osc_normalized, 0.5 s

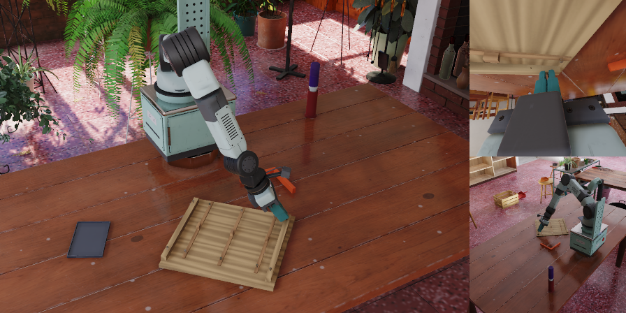R 487 64 46, 21 51 -83, -93 37 -1, 6. Camera 1553 -698 1068, -73 42 -54, 48 88 2

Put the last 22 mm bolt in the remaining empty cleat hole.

[0.000, 0.000, -0.027, 0.000, 0.000, 0.000, 1.00]
